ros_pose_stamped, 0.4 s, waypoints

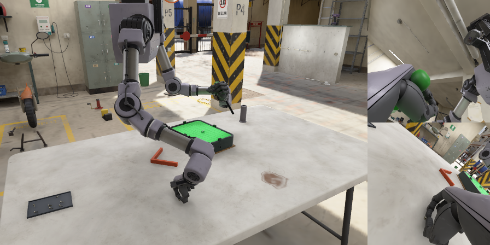R 247 -513 -2, 0 1 -100, -45 89 1, 0, tips 15 40 108, 21 51 109, 5 44 66, -12 42 58, -27 39 53. L 361 18 305, -73 -66 18, -54 39 -75, 0, tips 15 -23 124, 19 -30 116, 5 -44 77, -11 -39 75, -27 -37 73. Base. Camera 319 -1346 641, -7 93 -37, 100 7 -1
right_pose: {position: {x: 0.2474, y: -0.5133, z: -0.0023}, orientation: {x: -0.231, y: 0.973, z: 0.003, w: 0.001}}
right_gripper: {position: 0.0000}
right_thumb: {thumb_x: 0.0155, thumb_y: 0.0403, thumb_z: 0.1078}
right_index: {index_x: 0.0212, index_y: 0.0513, index_z: 0.1095}
right_middle: {middle_x: 0.0050, middle_y: 0.0440, middle_z: 0.0659}
right_ring: {ring_x: -0.0116, ring_y: 0.0419, ring_z: 0.0581}
right_little: {little_x: -0.0275, little_y: 0.0390, little_z: 0.0534}
left_pose: {position: {x: 0.3611, y: 0.0175, z: 0.3054}, orientation: {x: -0.041, y: -0.641, z: 0.551, w: 0.533}}
left_gripper: {position: 0.0000}
left_thumb: {thumb_x: 0.0149, thumb_y: -0.0230, thumb_z: 0.1235}
left_index: {index_x: 0.0190, index_y: -0.0298, index_z: 0.1156}
left_middle: {middle_x: 0.0050, middle_y: -0.0435, middle_z: 0.0769}
left_ring: {ring_x: -0.0111, ring_y: -0.0394, ring_z: 0.0751}
left_little: {little_x: -0.0266, little_y: -0.0365, little_z: 0.0729}
base: {forward: 0.0000, left: 0.0000, turn_left: 0.000}

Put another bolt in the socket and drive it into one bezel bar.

right_pose: {position: {x: 0.2479, y: -0.5130, z: 0.0063}, orientation: {x: -0.231, y: 0.973, z: 0.003, w: 0.001}}
right_gripper: {position: 0.0002}
right_thumb: {thumb_x: 0.0165, thumb_y: 0.0432, thumb_z: 0.1068}
right_index: {index_x: 0.0212, index_y: 0.0473, index_z: 0.1066}
right_middle: {middle_x: 0.0050, middle_y: 0.0440, middle_z: 0.0658}
right_ring: {ring_x: -0.0114, ring_y: 0.0411, ring_z: 0.0586}
right_little: {little_x: -0.0272, little_y: 0.0388, little_z: 0.0537}
left_pose: {position: {x: 0.3613, y: 0.0176, z: 0.3059}, orientation: {x: -0.042, y: -0.643, z: 0.550, w: 0.531}}
left_thumb: {thumb_x: 0.0179, thumb_y: -0.0393, thumb_z: 0.1204}
left_index: {index_x: 0.0181, index_y: -0.0133, index_z: 0.1010}
left_middle: {middle_x: 0.0050, middle_y: -0.0433, middle_z: 0.0741}
left_ring: {ring_x: -0.0110, ring_y: -0.0406, ring_z: 0.0658}
left_little: {little_x: -0.0267, little_y: -0.0373, little_z: 0.0589}
